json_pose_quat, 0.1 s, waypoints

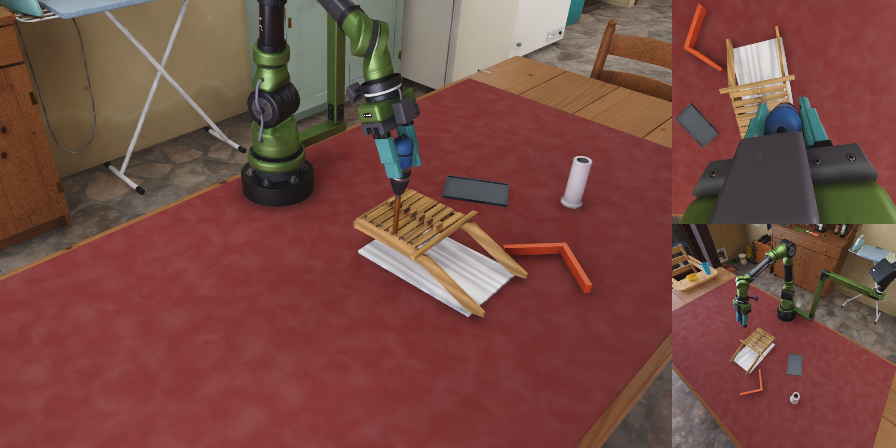R 403 -38 245, 37 6 -93, 4 -100 -5, 40. Camera 985 -755 771, -59 56 -58, 69 73 1
{"arm": {"position": [0.403, -0.038, 0.245], "rotation": [0.026, -0.982, -0.016, -0.187], "gripper": 0.040}}

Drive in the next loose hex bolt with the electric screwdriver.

{"arm": {"position": [0.406, -0.022, 0.246], "rotation": [-0.020, -0.984, -0.028, -0.176], "gripper": 0.000}}
